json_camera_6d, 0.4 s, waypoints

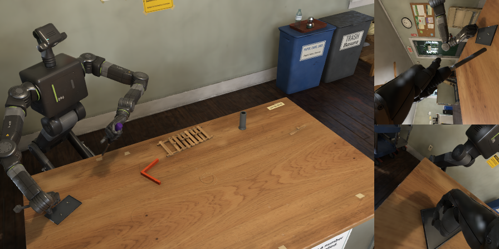R -636 401 1554, 2 75 67, -30 -63 72, 0, tips 17 40 107, 19 52 108, 6 45 64, -10 43 57, -22 41 51. L -322 91 1541, 35 89 -30, 76 -8 64, 0, tips 64 -96 79, 21 -29 72, 5 -27 62, -11 -25 57, -29 -45 74. Base. Camera 2001, -5 -80 -59
{"right": {"position": [-0.636, 0.401, 1.554], "rotation": [-0.954, 0.215, -0.209, -0.299, -0.630, 0.717], "gripper": 0.000, "thumb": [0.017, 0.040, 0.107], "index": [0.019, 0.052, 0.108], "middle": [0.006, 0.045, 0.064], "ring": [-0.010, 0.043, 0.057], "little": [-0.022, 0.041, 0.051]}, "left": {"position": [-0.322, 0.091, 1.541], "rotation": [-0.546, 0.450, 0.707, 0.762, -0.083, 0.642], "gripper": 0.000, "thumb": [0.064, -0.096, 0.079], "index": [0.021, -0.029, 0.072], "middle": [0.005, -0.027, 0.062], "ring": [-0.011, -0.025, 0.057], "little": [-0.029, -0.045, 0.074]}, "base": [0.000, 0.000, 0.000]}

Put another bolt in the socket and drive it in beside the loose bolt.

{"right": {"position": [-0.615, 0.361, 1.558], "rotation": [-0.943, 0.297, -0.150, -0.304, -0.585, 0.752], "gripper": 0.000, "thumb": [0.020, 0.057, 0.095], "index": [0.022, 0.037, 0.097], "middle": [0.006, 0.046, 0.063], "ring": [-0.010, 0.043, 0.056], "little": [-0.021, 0.041, 0.051]}, "left": {"position": [-0.322, 0.090, 1.542], "rotation": [-0.549, 0.442, 0.710, 0.762, -0.085, 0.642], "gripper": 0.000, "thumb": [0.064, -0.096, 0.080], "index": [0.022, -0.029, 0.069], "middle": [0.005, -0.029, 0.062], "ring": [-0.011, -0.026, 0.054], "little": [-0.029, -0.045, 0.074]}, "base": [0.000, 0.000, 0.000]}
